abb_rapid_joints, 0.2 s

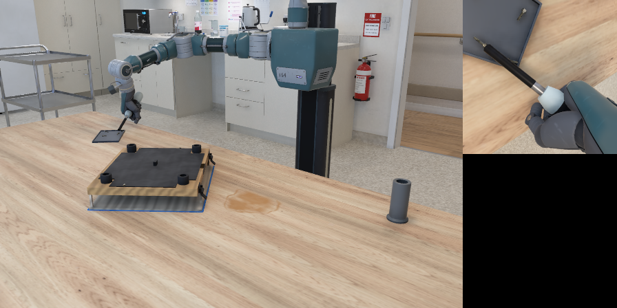R joints 91 67 -105 71 -89 96 -116, 450 -462 34, -55 46 -70, 19 -75 -63, 0, tips 35 64 103, 20 38 67, 5 37 67, -9 33 63, -22 32 59. Torso joints 577. Base. Camera 1442 988 472, -68 -66 -32, -69 72 -1
MoveAbsJ [91.0,67.4,-104.7,70.8,-89.4,96.4,-116.2], vmax, fine, tool0;
g_MoveTo 0.0;
Set_thumb [34.8,64.2,102.6];
Set_index [20.1,38.2,67.0];
Set_middle [5.4,36.6,67.0];
Set_ring [-9.1,33.0,62.5];
Set_little [-22.1,31.8,59.3];
Set_torso [576.8];
Set_base [0.0,0.0,0.0];

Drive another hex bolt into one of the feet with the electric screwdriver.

MoveAbsJ [90.3,67.3,-104.9,70.4,-89.6,95.5,-117.6], vmax, fine, tool0;
Set_thumb [34.3,64.7,102.5];
Set_index [21.1,46.1,57.8];
Set_middle [5.1,44.6,60.0];
Set_ring [-9.9,42.0,54.5];
Set_little [-22.2,40.1,47.7];
Set_base [-0.1,0.0,0.0];
